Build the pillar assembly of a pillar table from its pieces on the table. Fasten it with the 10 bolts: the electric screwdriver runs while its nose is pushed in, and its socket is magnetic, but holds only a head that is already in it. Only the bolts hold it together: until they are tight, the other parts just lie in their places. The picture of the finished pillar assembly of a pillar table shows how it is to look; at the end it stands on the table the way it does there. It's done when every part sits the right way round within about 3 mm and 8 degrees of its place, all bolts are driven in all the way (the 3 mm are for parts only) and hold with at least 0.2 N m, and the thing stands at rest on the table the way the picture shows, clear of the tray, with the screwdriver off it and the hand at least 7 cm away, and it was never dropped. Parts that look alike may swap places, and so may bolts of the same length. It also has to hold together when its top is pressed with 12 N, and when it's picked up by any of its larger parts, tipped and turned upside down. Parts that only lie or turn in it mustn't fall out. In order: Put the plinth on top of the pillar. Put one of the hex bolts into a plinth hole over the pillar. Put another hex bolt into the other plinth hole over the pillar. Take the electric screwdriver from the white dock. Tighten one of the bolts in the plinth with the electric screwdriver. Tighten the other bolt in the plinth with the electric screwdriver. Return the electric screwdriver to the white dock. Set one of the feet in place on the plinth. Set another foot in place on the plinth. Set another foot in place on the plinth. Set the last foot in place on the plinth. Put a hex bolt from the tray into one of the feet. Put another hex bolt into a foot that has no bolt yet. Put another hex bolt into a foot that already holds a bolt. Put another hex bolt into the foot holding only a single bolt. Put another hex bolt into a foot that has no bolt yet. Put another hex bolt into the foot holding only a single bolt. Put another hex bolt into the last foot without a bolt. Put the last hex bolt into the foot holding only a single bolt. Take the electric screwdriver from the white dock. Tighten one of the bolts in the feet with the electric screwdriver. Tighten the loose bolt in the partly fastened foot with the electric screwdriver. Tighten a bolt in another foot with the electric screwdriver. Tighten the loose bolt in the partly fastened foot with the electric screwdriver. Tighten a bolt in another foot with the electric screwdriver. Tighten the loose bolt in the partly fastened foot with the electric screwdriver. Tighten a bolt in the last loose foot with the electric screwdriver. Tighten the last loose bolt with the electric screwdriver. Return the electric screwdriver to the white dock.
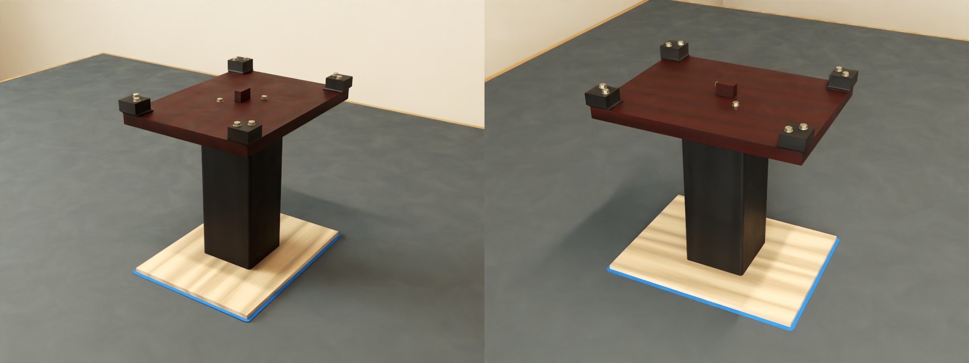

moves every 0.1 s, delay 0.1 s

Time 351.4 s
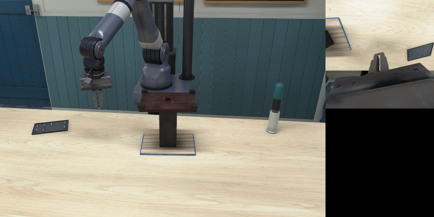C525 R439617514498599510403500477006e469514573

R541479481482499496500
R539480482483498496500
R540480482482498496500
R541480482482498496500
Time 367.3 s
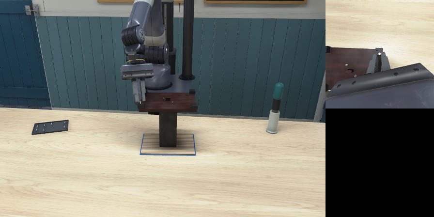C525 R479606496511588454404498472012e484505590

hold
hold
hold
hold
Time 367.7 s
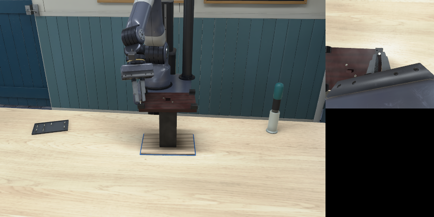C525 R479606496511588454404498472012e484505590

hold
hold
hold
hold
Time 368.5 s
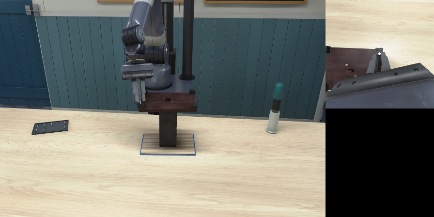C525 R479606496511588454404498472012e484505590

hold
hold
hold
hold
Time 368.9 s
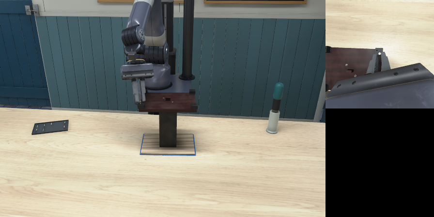C525 R479606496511588454404498472012e484505590

hold
hold
hold
hold
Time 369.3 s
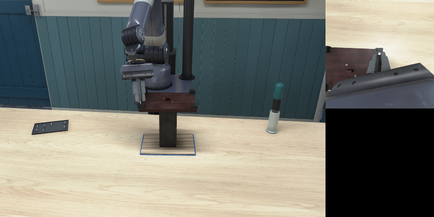C525 R479606496511588454404498472012e484505590

hold
hold
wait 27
R499497501
R499494501
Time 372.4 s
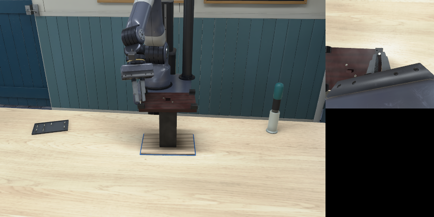C525 R479606496511588454404498472012e484505590

R498490502
R496488504502500500500
R489491508505501501500
R482496512507501501506
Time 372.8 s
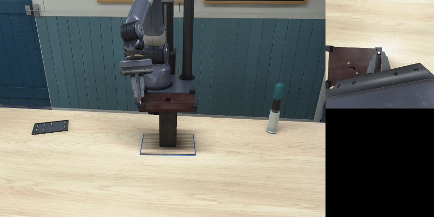C525 R477602497511589456404498472012e484505593

R474506516511502501500
R467514519515502502500
R463520522517502503500
R462521524518502503500
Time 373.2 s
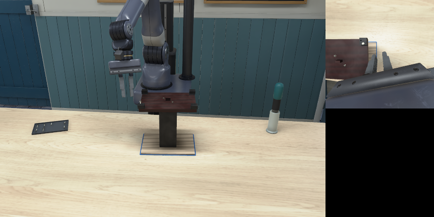C525 R465605504507596473403500475018e481505591

R461523524518503503500
R460524523518503503500
R460524524518502503500
R461523524518502503500
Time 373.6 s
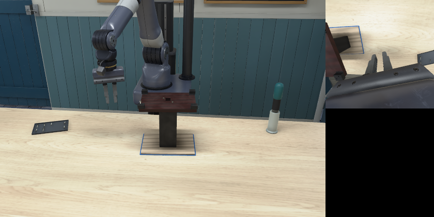C525 R447616515503600499402503479018e474510581

R462521524518502503500
R462521524518502504500
R462521523518502504500
R460521522518503503500
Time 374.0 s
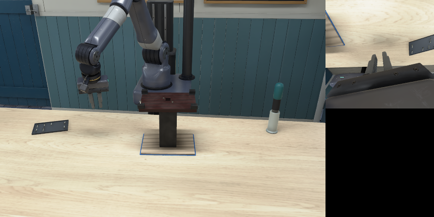C525 R430625525499597526401503483018e465517571

R459521522518503503500
R460521523518502503500
R462520524518502503500
R463521525518502503500
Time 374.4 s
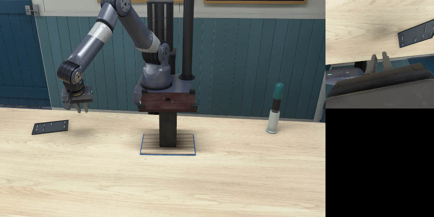C525 R413634535497586551401504488018e453530561

R463522525518502503500
R464521524517502503500
R465521522517502503500
R468519519515501503500
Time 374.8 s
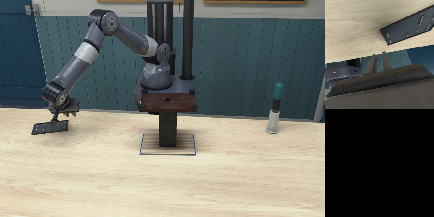C525 R396644545497569573400502493018e440547554

R475517514511501503500
R482514511508501502500
R491510506504500501500
R497506502
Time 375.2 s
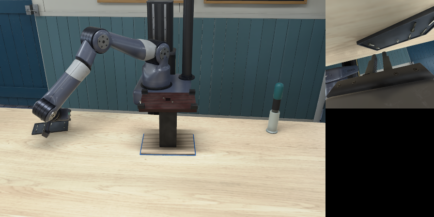C525 R386651551497556583400500496018e432563551

hold
hold
hold
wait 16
R500501501
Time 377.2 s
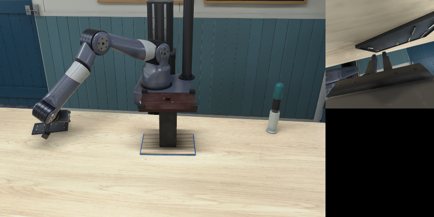C525 R386652551496556583400500495018e431565551

R500504501
R500506502
R500504501
R500502501
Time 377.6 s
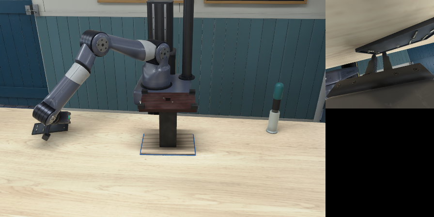C525 R386654551496556583400500495018e431566551

hold
hold
R500499501500500500491
hold
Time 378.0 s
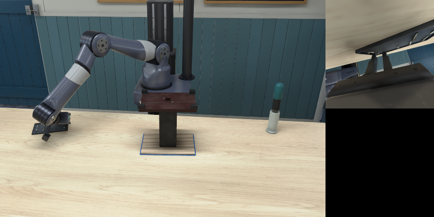C525 R386655551496556583400500495017e431566551

hold
hold
R501500501
R501502501
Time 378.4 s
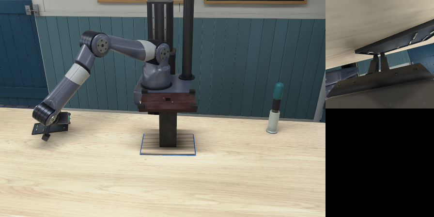C525 R386655551496556583400500495008e430566551

R501503501
R500502500
R500501500500500500492
hold
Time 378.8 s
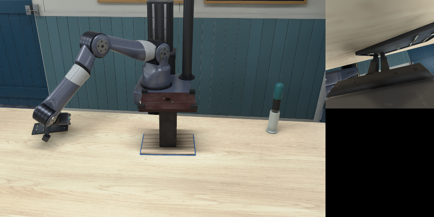C525 R386655551496556583400500495008e430567550

hold
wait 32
R500499501
R500497501
R502490501
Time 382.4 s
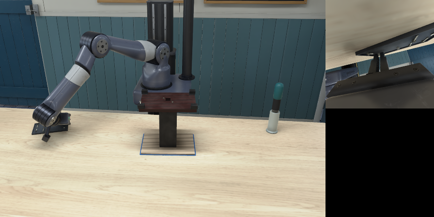C525 R385655551496556583400500495006e430567550

R504484500499500500500
R511479497496499499500
R519477495492498498500
R527477493488497497500
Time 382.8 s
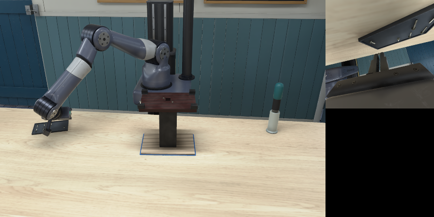C525 R389648550495560580400501494006e433560551

R533479492485496496500
R537480490483496495500
R540480489483496495500
R541480489483496495500
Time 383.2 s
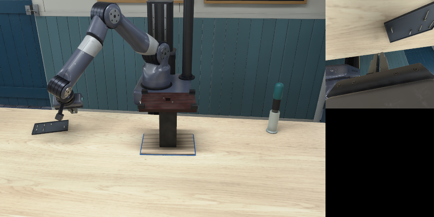C525 R403639546495577564401505487006e443540557

R540480490483496494500
R541478490482496494500
R540476490482496495500
R539476490483496495500
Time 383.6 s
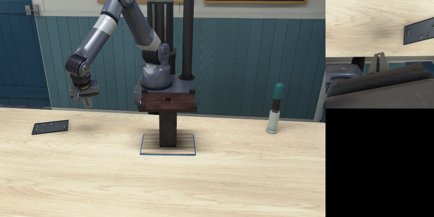C525 R421630541498591542403508478006e456522568

R538477490483496494500
R538479489482496494500
R538480489482496495500
R539479489483496495500
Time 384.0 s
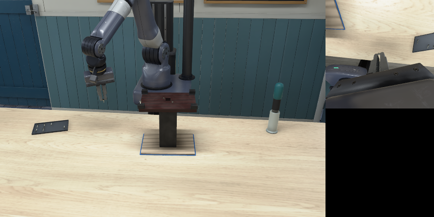C525 R438621537503599516405508470006e468511582

R539477488483496494500
R538476488482495494500
R538477489482495495500
R538478490483496495500
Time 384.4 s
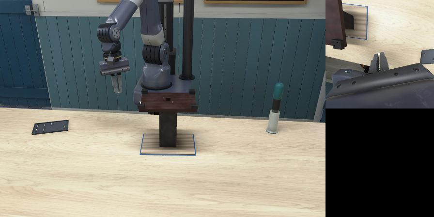C525 R456611531510599490408506461006e479504597

R538477490483496494500
R535480492484496495500
R531484493485496495500
R524491494488497496500
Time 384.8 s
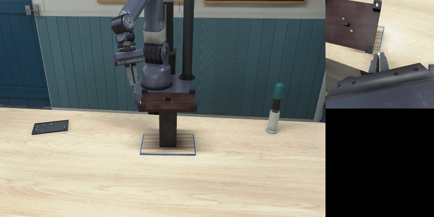C525 R472602528518593467411501455006e487502611

R516498494492498497500
R510502496495498499500
R504504499
hold
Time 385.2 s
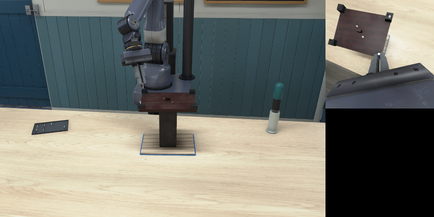C525 R479601526522588458413499451006e489502616

R499501500
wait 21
R500500500
R501502500
R501503500
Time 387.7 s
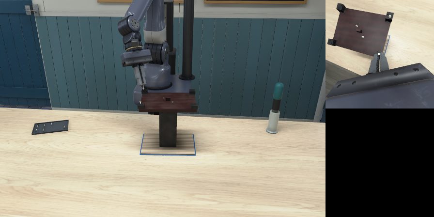C525 R479602526522588458413499451006e488502615

R500503501
hold
R500501500
R500501500
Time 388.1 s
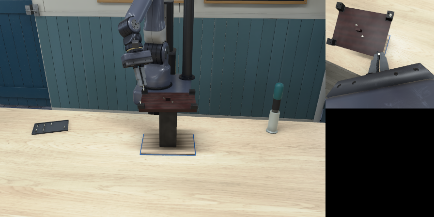C525 R479603526522588458413499451006e488502615

R499501500
R499501501
hold
R500501500
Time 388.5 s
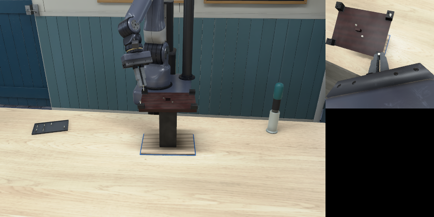C525 R479603526522588458413499451006e488502614

R500501500
R500501500
R499501500
R499501500
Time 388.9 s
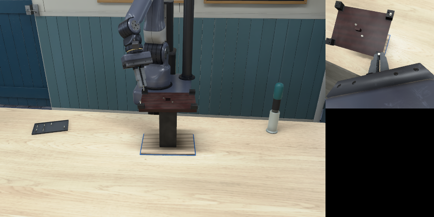C525 R479604526522588458413499451006e488502614

R500502500
R500502501
R500502501
R499502500
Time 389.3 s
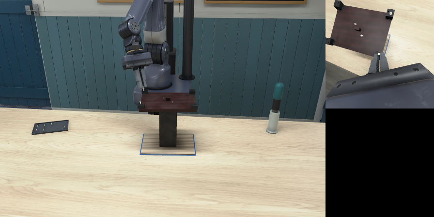C525 R479605526522588458413499451006e488502613

hold
hold
hold
hold
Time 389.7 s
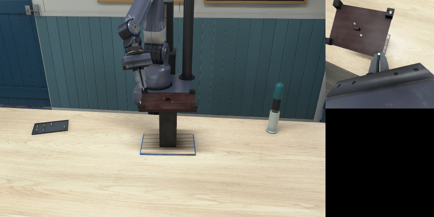C525 R479605526522588458413499451006e488502613

hold
hold
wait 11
R500500500500500499514
R500500500500500499506
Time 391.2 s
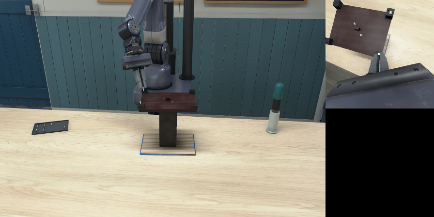C525 R479605526522588458413499451006e488502613

hold
hold
hold
hold
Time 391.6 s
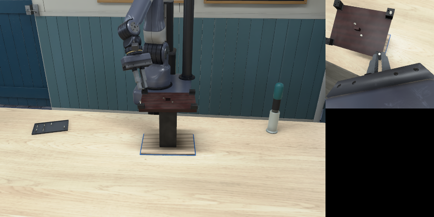C525 R479605526523588458413500451012e487502612

hold
hold
hold
hold
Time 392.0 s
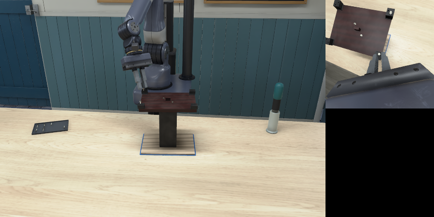C525 R479605526523588458413500451012e487502612

hold
hold
hold
hold
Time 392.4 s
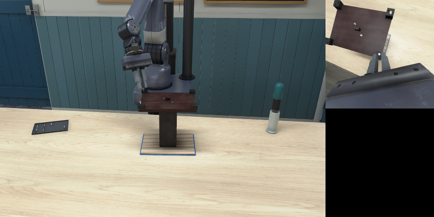C525 R479605526523588458413500451012e487502613

hold
hold
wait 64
R500499501
R499497501
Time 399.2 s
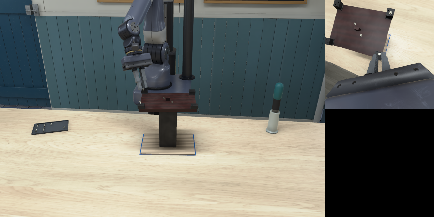C525 R479605526523588458413500451012e487502613

R499495501
R498491502501500501500
R496488503
R489491504504501501500
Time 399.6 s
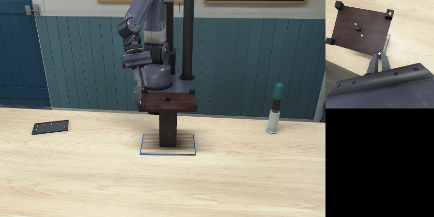C525 R478603526522588459413499451012e488502615

R481497505507501502505
R471506506511501504500
R464514508514502506500
R459521509516503507497
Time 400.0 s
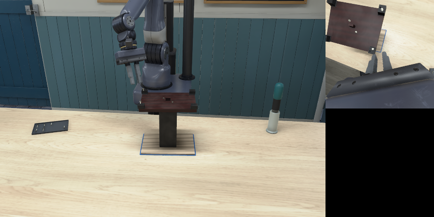C525 R470602528519593467412501453017e487502612

R458523509516502507500
R457523508517502507500
R456522508517503507500
R455521508517503507500
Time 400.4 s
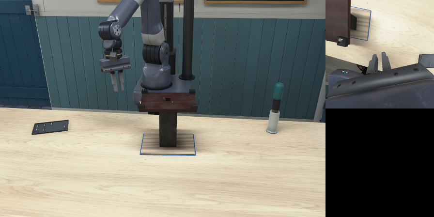C525 R452611532508599490410503456014e479504598

R455521510517502507500
R455522510517502507500
R454523509517502508500
R455523509517502508500
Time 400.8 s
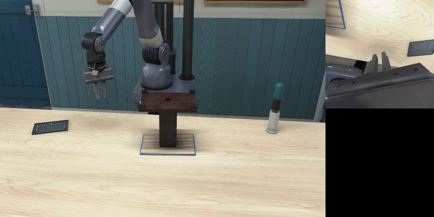C525 R432620536499599516408505461014e468510583

R454522510517502507500
R454521510517502507500
R456520509517502508500
R456520508517502508500
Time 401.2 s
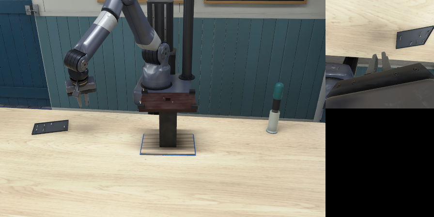C525 R412630540490591541406505466014e455522569

R455520508517502507500
R456521510517502507500
R456522511517502507500
R459522510515502507500
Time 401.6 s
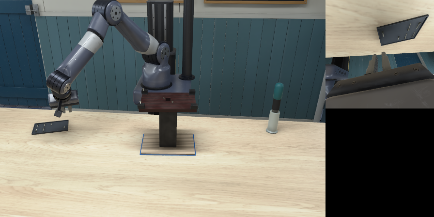C525 R392639544483576563405503470014e442540557

R462522509514501506500
R469520507511501505500
R476517505508500504500
R486512503505500502500
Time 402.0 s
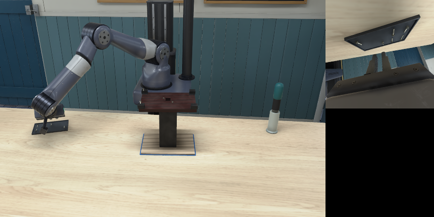C525 R376648547480559578403501474014e432561552

R496508501
R500504500
hold
hold
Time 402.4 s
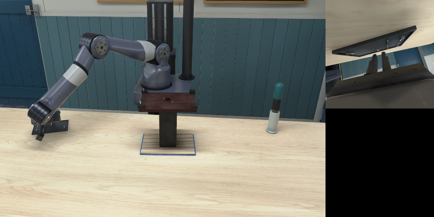C525 R372652548479555580403500474014e430568551

R501499501
hold
hold
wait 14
R501502500
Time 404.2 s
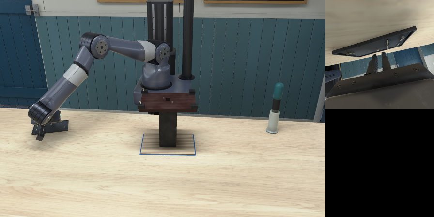C525 R372652548479556580403500474014e430568551

R501505499
R501506499
R501505500
R501504501
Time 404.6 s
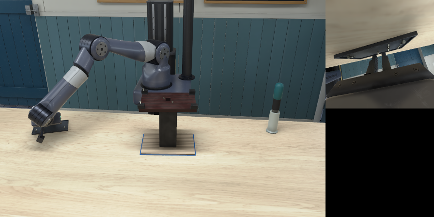C525 R372654548479556580403500474014e430570550

hold
R500500501
R500500501500500500486
hold
hold
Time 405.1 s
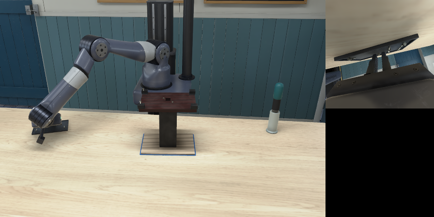C525 R372655548479555580403500474014e429571550

hold
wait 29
R501499501
R501497501
R501493501
